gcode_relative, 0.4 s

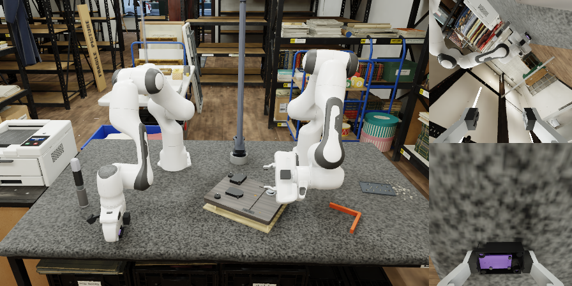R 616 -504 12, 0 0 -100, -100 -9 0, 49. L 539 79 229, 0 -100 0, 71 0 -70, 56. Camera 1585 -92 879, -90 -3 -44, -3 100 0

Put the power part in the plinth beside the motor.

T1 G91 G1 X-0.1 Y-0.2 Z17.3 A0.0 B0.0 C0.0 S39.5
